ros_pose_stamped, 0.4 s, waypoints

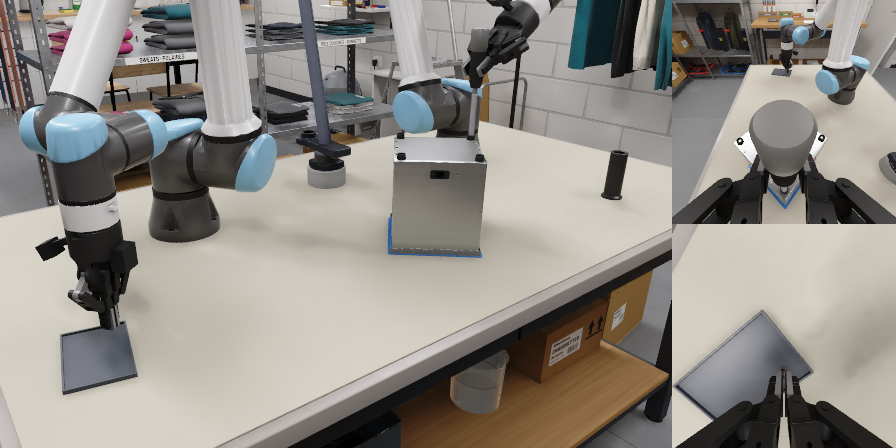R 385 -679 42, -1 0 -100, -63 78 1, 2. L 404 87 342, 0 -82 -57, -100 0 0, 29. Camera 1220 -866 521, -74 54 -39, 59 81 0
right_pose: {position: {x: 0.3848, y: -0.6790, z: 0.0422}, orientation: {x: 0.332, y: -0.943, z: -0.004, w: 0.004}}
right_gripper: {position: 0.0017}
left_pose: {position: {x: 0.4036, y: 0.0875, z: 0.3420}, orientation: {x: 0.626, y: -0.627, z: 0.329, w: 0.326}}
left_gripper: {position: 0.0286}

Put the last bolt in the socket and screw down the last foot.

right_pose: {position: {x: 0.3942, y: -0.6228, z: 0.0907}, orientation: {x: 0.297, y: -0.952, z: -0.015, w: 0.077}}
right_gripper: {position: 0.0002}
left_pose: {position: {x: 0.4028, y: 0.0842, z: 0.3413}, orientation: {x: 0.627, y: -0.627, z: 0.327, w: 0.327}}
left_gripper: {position: 0.0188}
